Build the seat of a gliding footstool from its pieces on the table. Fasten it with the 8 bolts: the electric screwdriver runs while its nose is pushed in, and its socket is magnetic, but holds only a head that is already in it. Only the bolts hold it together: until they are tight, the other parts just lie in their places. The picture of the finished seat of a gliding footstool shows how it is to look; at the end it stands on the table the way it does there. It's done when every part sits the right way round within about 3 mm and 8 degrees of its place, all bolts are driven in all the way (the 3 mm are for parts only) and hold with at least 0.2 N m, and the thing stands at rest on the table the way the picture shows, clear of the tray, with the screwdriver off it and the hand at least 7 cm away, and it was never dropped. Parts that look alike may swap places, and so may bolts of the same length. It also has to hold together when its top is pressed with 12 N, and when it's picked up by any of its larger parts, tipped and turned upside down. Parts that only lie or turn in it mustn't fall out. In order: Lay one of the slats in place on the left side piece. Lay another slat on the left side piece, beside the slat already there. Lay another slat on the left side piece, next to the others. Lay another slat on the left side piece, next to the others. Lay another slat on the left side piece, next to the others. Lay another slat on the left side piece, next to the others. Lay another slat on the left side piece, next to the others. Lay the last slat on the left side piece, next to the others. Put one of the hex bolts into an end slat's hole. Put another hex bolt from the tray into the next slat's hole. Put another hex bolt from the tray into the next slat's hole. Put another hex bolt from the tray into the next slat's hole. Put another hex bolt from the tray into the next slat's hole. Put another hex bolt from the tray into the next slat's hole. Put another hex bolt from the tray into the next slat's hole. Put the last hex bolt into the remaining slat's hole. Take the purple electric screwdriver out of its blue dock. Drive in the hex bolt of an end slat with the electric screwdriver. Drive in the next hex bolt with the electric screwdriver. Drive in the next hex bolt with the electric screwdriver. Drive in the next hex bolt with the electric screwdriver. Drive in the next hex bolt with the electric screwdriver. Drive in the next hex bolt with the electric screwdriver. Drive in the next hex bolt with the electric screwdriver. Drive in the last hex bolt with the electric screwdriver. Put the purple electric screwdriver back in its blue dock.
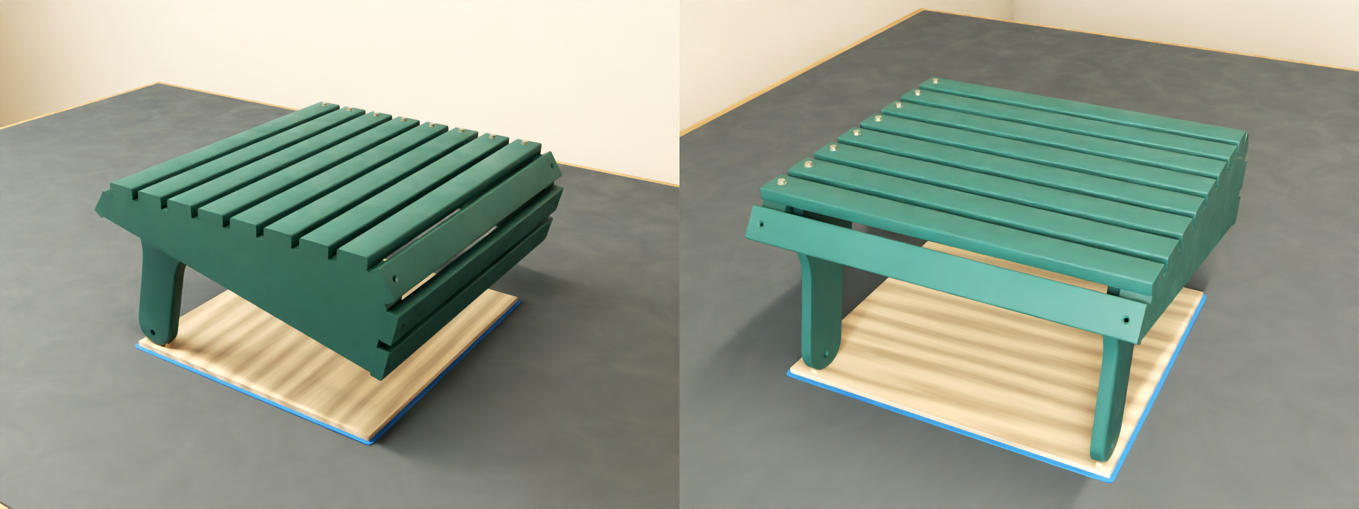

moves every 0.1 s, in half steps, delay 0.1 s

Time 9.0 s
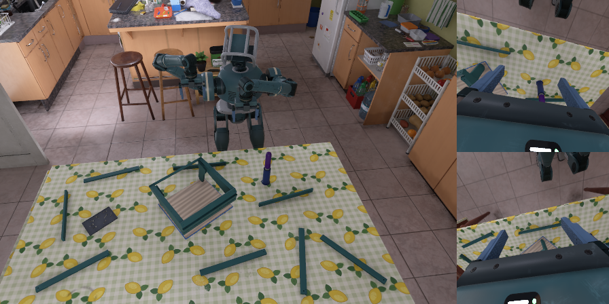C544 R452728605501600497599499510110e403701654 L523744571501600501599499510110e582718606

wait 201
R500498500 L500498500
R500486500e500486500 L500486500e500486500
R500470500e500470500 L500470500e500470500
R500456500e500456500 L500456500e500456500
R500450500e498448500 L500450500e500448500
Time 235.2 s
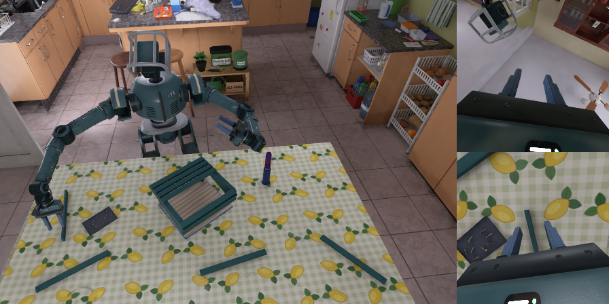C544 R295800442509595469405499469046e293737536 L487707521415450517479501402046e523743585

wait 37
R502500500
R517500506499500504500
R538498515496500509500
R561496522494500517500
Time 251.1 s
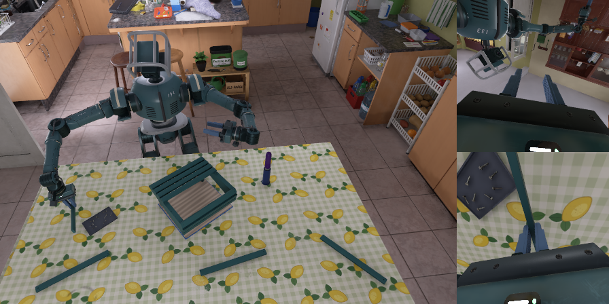C544 R305801474513599505408513462010e284734547 L472714517403500525475496403044e518732577

R599460523502488472500 L448528484466504445500
R599462523502488472500 L453528483463504446500
R599462523500488471500 L455526483460504450500
R599464525500488473500 L455524483460504452500
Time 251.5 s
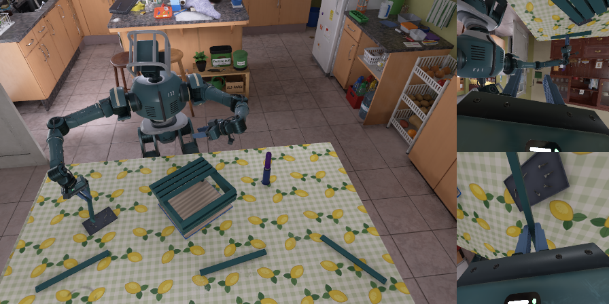C544 R327793479532594508417532454010e283732548 L461719513414545522467483407044e514720572

R599462523500488473500 L455522481457506453500
R600462519500490471500 L459522480455506457500
R600462519498490471500 L460520478454508459500
R598460521498490473500e509496488 L460516478452510460500
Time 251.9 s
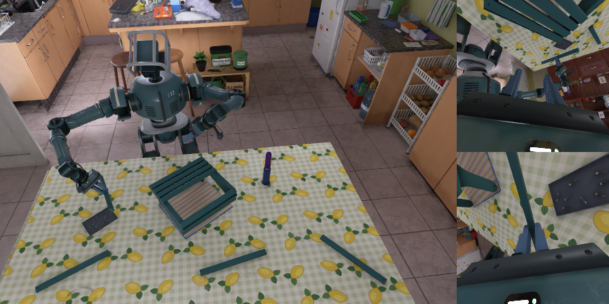C544 R349785484550586511430548447010e284733546 L451724509436576505454467418044e511711572

R594458522498490473500 L456514476452512460500
R594456520497490470500 L456514476451512462500
R594458518497490470500 L456512476451512464500
R598458519496492472500 L458506478448514466500
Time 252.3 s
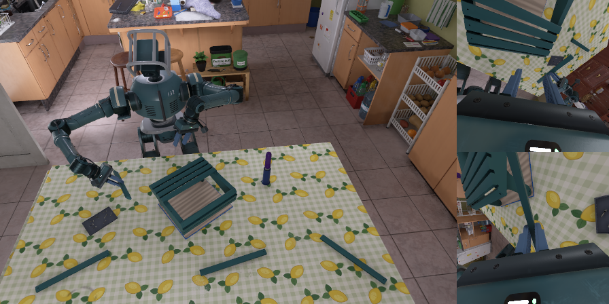C544 R370775488566574514445560441010e287733543 L441727504460589479435456438044e508704571

R600456521494492472500e520502476 L458504478448516466500
R599456523495492470500 L456506476448518467500
R597456524495494470500 L457508474450520468500
R595456526494494472500 L458508476451520470500e476482497
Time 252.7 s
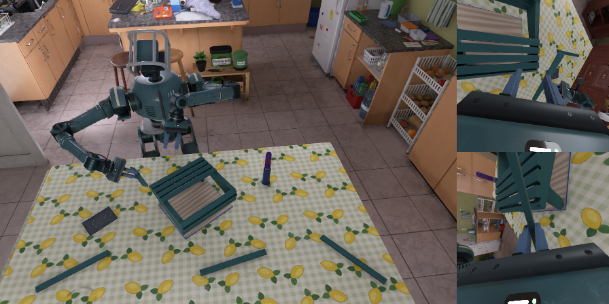C544 R392766493579559516463567436010e291734538 L432728499478583448417456465044e504699570

R591456525494494472500e529508472 L464510477462516477500
R585456524496494474500 L475514476475510484500
R570462516495496478500 L486520472487504493500
R551478512495498485500 L493524476
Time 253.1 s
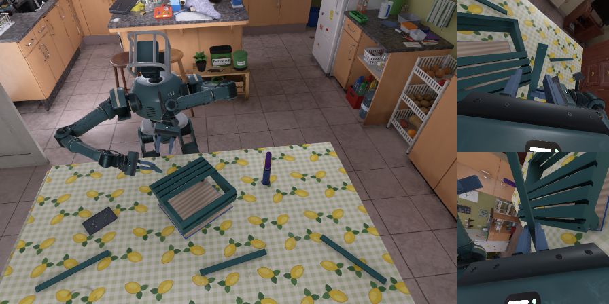C544 R411756498588543518480570432010e298736532 L424731494484571431408464485044e500697569

R529488507498500489500 L498516483
hold
hold
L500500500
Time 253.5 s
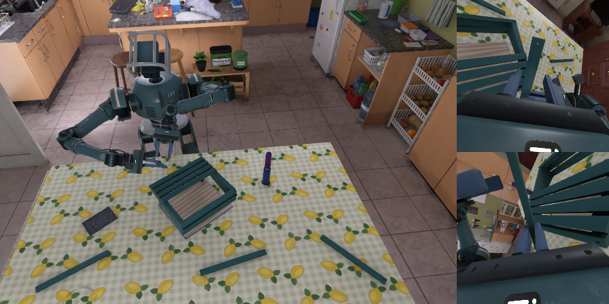C544 R416754499591538517484570431010e301738529 L424734491484570431408464485044e498699566

hold
hold
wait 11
L502506492
L503516480
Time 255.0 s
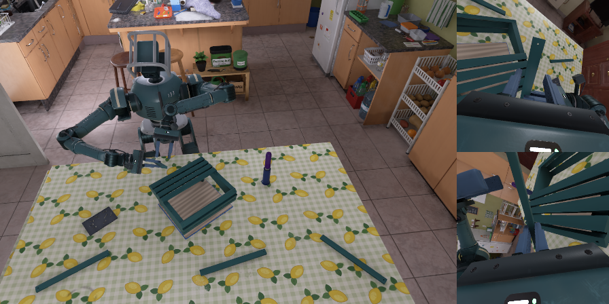C544 R416754499591538517484570431010e301738529 L424734490484570431408463485044e498699566

L502522472
L502522472
L501520478
L498518483
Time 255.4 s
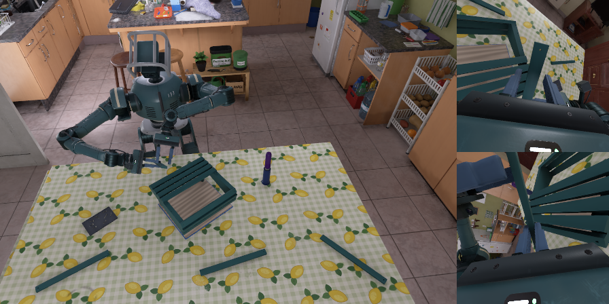C544 R416754499591538517484570431010e301738529 L424738485484570431408464485044e497701564

L496512489
hold
hold
L502500500500500500460
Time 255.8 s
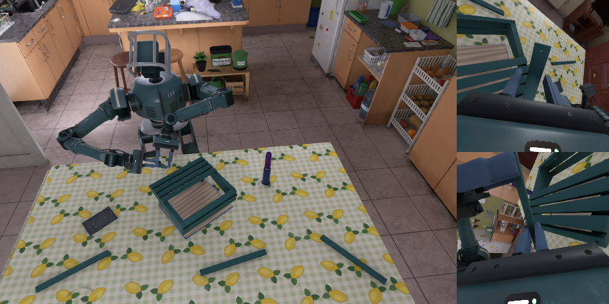C544 R416754499591538517484570431010e301738529 L424741483484570431408463485044e496703563

L500500500500500498460
L500500500500500500460
L500500500500500500465
R500498498
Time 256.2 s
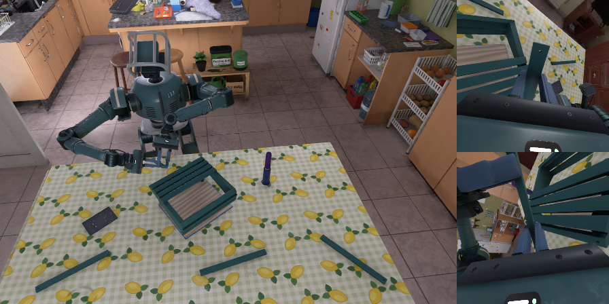C544 R416754499591538518484570431010e301738529 L424741483483570431408464485026e496703563

hold
hold
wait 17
R498500500498500500524
hold
